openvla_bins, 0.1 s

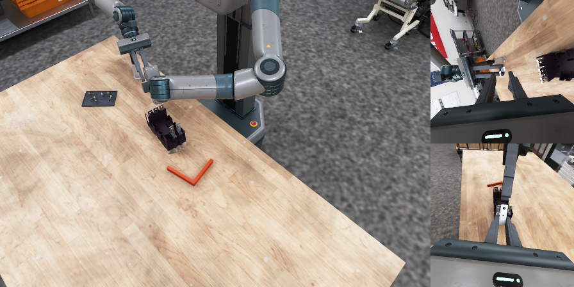R -283 -270 1308, 32 94 10, -91 33 -23, 17. L -257 -244 1243, -34 -27 90, 23 90 36, 36. Base. Camera 1083, 0 -59 -81

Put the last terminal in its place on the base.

128 128 128 128 128 128 0 128 128 128 128 128 128 72 128 128 128
